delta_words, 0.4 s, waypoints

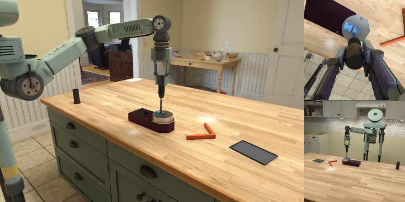R 43 216 934, 0 100 0, 96 0 -28, 29. Base. Camera 1222, 0 32 95, 100 1 0

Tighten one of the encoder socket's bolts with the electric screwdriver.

R down 6 cw 1 tipleft 1 close 29 B500500500
